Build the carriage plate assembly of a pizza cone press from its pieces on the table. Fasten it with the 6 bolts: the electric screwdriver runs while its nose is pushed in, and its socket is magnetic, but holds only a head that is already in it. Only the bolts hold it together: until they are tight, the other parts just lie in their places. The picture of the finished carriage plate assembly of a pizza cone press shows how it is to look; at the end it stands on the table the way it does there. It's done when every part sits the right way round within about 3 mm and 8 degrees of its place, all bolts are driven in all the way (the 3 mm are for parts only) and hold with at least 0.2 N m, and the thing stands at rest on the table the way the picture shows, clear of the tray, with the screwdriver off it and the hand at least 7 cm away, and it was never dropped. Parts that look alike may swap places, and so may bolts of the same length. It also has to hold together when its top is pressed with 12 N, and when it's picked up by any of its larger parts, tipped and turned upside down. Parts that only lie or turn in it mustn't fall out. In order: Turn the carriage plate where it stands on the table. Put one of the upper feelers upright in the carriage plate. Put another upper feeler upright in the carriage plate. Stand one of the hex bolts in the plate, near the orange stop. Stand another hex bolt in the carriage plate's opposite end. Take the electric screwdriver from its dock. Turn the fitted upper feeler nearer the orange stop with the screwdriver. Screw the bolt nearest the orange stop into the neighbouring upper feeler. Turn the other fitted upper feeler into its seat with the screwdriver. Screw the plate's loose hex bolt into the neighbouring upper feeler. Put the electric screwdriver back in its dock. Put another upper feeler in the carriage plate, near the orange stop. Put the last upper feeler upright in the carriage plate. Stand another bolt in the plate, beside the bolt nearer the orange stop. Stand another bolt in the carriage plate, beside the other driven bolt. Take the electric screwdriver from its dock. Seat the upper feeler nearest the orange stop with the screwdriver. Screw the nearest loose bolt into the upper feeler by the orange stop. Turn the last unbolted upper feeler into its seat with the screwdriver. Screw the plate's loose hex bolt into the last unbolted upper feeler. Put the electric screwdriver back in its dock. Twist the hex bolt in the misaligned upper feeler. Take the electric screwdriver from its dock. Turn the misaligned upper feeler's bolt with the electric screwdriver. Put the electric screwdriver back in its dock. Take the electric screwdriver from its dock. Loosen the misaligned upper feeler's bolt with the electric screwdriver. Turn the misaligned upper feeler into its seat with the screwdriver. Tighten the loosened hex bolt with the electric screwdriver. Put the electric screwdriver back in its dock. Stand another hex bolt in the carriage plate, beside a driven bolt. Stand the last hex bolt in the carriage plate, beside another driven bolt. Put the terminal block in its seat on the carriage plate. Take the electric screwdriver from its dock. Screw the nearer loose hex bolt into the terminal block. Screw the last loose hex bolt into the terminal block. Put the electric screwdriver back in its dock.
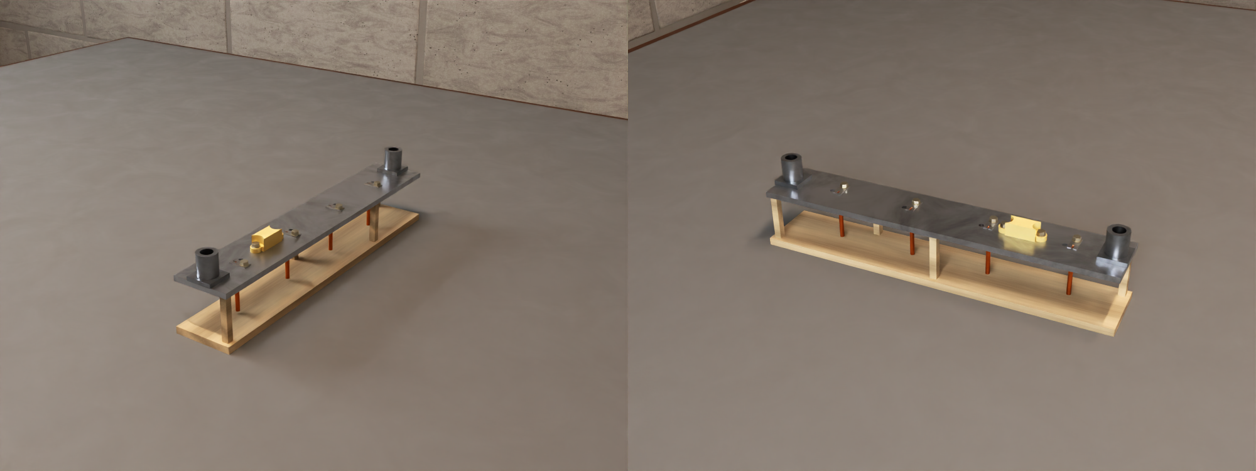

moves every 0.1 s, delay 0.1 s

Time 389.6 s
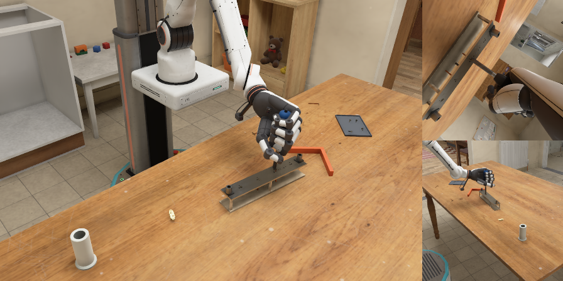C534 R541640443469518407594519473000t549591645i529559590m507556592r487551586l469548581e491536564

hold
hold
hold
hold
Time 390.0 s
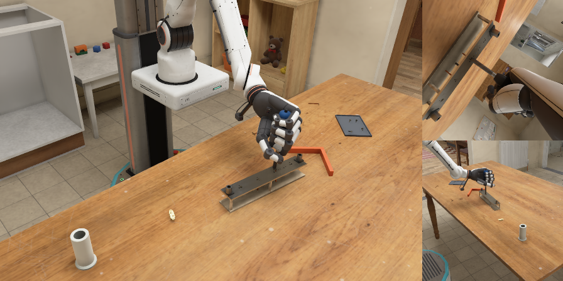C534 R541640443469518407594519473000t549591645i529559590m508556592r486551586l469548581e491536564

Rl500510490
hold
R498504502
hold
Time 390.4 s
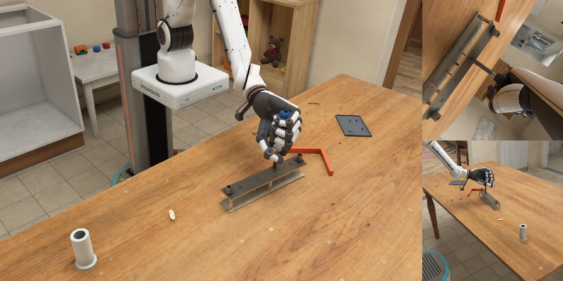C534 R541640443470518407594519473000t549591645i529559590m508556592r486551586l469548581e491536564

hold
hold
hold
hold
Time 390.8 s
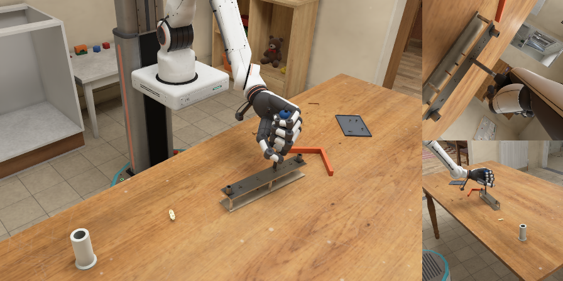C534 R541640443470518407594519473000t549591645i529559590m508556592r486551586l469548581e491536564

hold
hold
Rl499509491
hold
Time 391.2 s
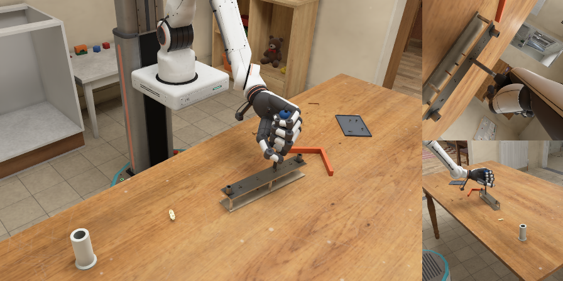C534 R541640443470519407594519473000t549591645i529559590m508556592r486551586l469548581e491536564

hold
hold
hold
hold
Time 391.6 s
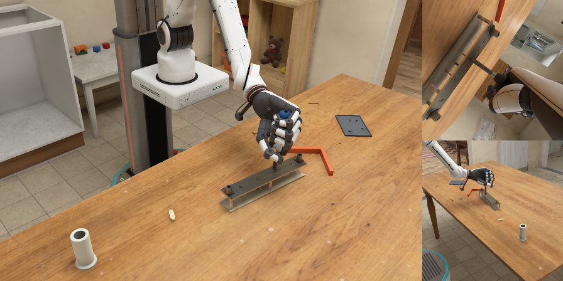C534 R541640443470518407594519473000t549591645i529559590m508556592r486551586l469548581e491536564

Rr499509492
hold
hold
R498503502m501509493
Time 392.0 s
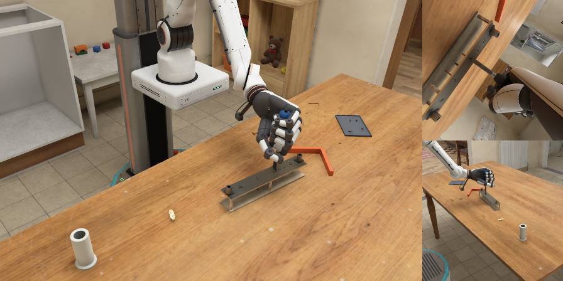C534 R541640443470519407594519473000t549591645i529559590m508556592r486551586l469548581e491536564

hold
R498503503l500509490
R499503503
R499502503m500509493
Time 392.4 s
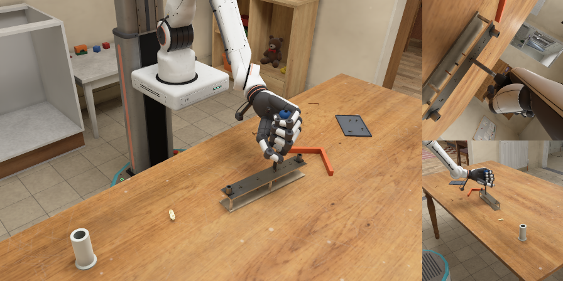C534 R541640443470518406594519473000t549591645i529559590m508556592r486551586l469548581e491536564

R499502504500500502500
R500502504
R501501505
hold
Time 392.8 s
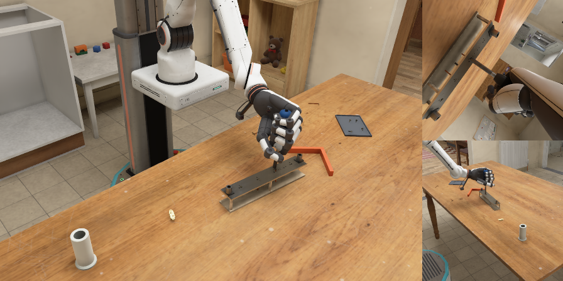C534 R541639443469518407594519472000t549591645i529559591m508556592r486551586l469548581e492536565

R500501505m499509493
R500501505
hold
Rl499509490
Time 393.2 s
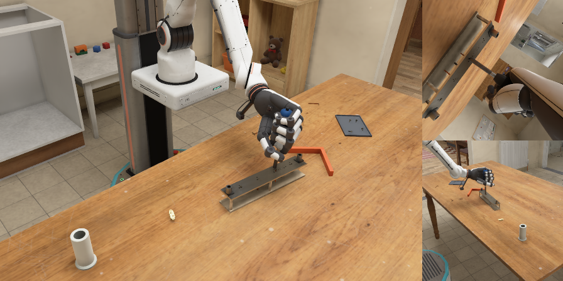C534 R542639444469517406594520472000t549591645i529559591m508556592r486551586l469548581e492536565

Ri501506492
hold
hold
R499502503
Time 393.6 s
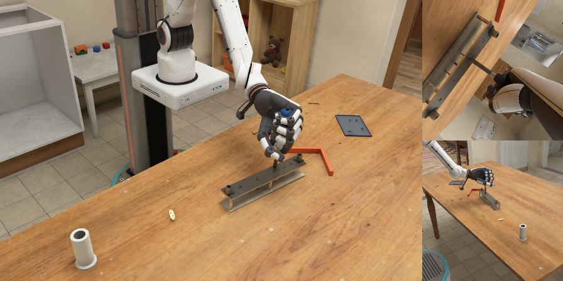C534 R542639444469517406594520472000t549591645i529559591m508556592r486551586l469548581e492536565

R496503502
R494503501501498500500
R495503501
R496503501
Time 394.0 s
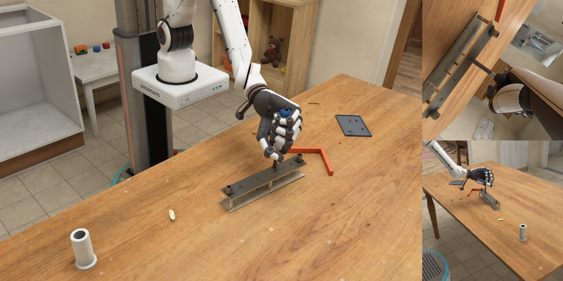C534 R541639444469517406594519473000t549591645i529559591m508556592r486551586l469548581e491536565

R497504501
hold
Rm500509492
R497503501
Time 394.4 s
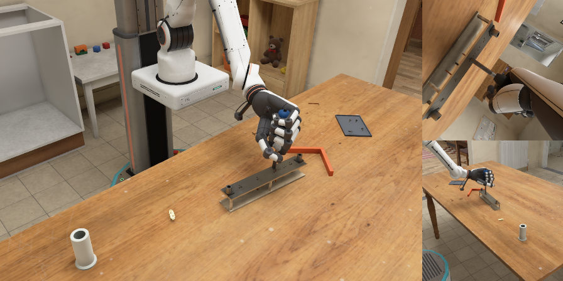C534 R541639443470518406595518473000t549591645i529559591m508556592r486551586l469548581e491536565

hold
R498504502
hold
Rl500510490
